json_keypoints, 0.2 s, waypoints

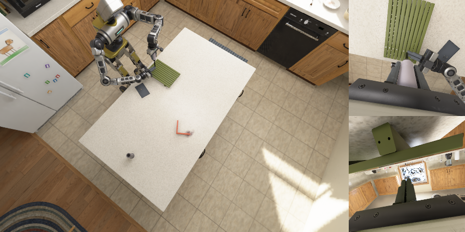R 448 -3 93, 24 97 -10, -97 24 0, 2. L 455 9 247, -1 0 -100, -7 -100 0, 34. Base. Camera 1066 -690 1364, -13 27 -95, 85 53 4
{"right": {"points": [420.0, -118.6, 105.5, 458.8, -5.1, 93.4, 437.8, 0.0, 93.5]}, "left": {"points": [455.7, 8.7, 366.7, 452.6, -18.0, 246.7, 456.5, 35.6, 246.7]}, "base": [0.0, 0.0, 0.000]}

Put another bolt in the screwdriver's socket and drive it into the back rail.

{"right": {"points": [420.0, -118.6, 107.6, 458.1, -4.9, 96.2, 438.7, -0.2, 96.2]}, "left": {"points": [453.9, 7.2, 364.7, 451.5, -14.8, 244.7, 454.7, 28.9, 244.6]}}
